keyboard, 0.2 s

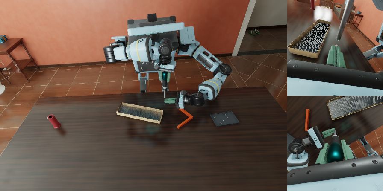R 79 626 780, 0 100 -1, -92 0 38, 34. L 91 814 777, -93 27 26, 27 0 96, 2. Base. Camera 887, -6 69 72, 100 8 0

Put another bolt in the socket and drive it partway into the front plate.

R> d1 f9 s1 e9 x14 L> x1
